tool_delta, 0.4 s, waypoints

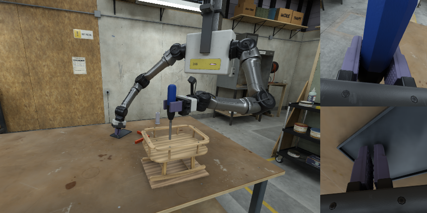R -318 500 1073, -20 97 -12, 83 23 51, 6. L 40 145 570, -85 2 -53, -53 0 85, 32. Base. Camera 519, 1 25 97, 100 -3 0

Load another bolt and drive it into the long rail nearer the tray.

R523509498500503514501 L500499501500500500489 B500500500
